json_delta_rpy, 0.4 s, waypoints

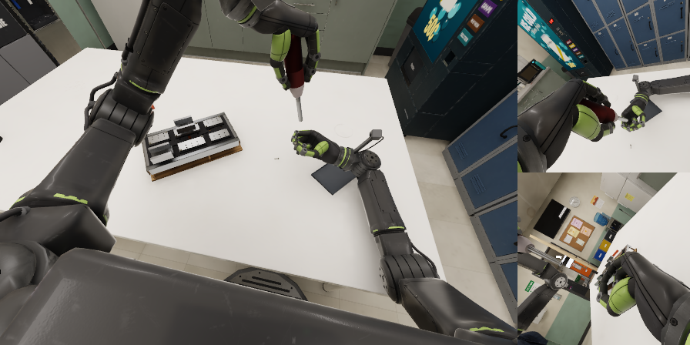R 471 -3 145, -56 81 19, 82 57 0, 0, tips 18 41 106, 19 53 107, 7 45 63, -10 43 56, -22 42 51. L 469 17 341, 5 -21 -98, -63 75 -19, 26, tips 16 -23 124, 24 -64 126, 6 -64 125, -10 -43 57, -22 -42 51. Base. Head 12 56. Camera 93 15 553, 55 12 -83, 21 -98 0

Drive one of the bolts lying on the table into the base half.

{"right": {"position": {"x": 0.7, "y": 0.3, "z": -0.4}, "rotation": {"roll": -0.4, "pitch": 0.1, "yaw": 0.0}, "thumb": {"thumb_x": 0.7, "thumb_y": 3.6, "thumb_z": -1.6}, "index": {"index_x": 0.6, "index_y": -3.9, "index_z": -2.4}, "middle": {"middle_x": 0.0, "middle_y": 0.0, "middle_z": 0.8}, "ring": {"ring_x": -0.1, "ring_y": 0.1, "ring_z": -0.1}, "little": {"little_x": 1.0, "little_y": -0.8, "little_z": 1.1}}, "left": {"position": {"x": 2.1, "y": -9.8, "z": -15.0}, "rotation": {"roll": 4.4, "pitch": 0.2, "yaw": -3.8}, "grip": 0.12, "thumb": {"thumb_x": 1.1, "thumb_y": -14.7, "thumb_z": -3.2}, "index": {"index_x": -1.2, "index_y": 7.9, "index_z": -2.2}, "middle": {"middle_x": 0.7, "middle_y": 5.7, "middle_z": -2.2}, "ring": {"ring_x": 0.2, "ring_y": 0.9, "ring_z": -0.6}, "little": {"little_x": 0.6, "little_y": 0.5, "little_z": 0.5}}, "base": {"forward": 0.0, "left": -0.6, "turn_left": 0.0}, "head": {"pan": 0.5, "tilt": -0.1}}
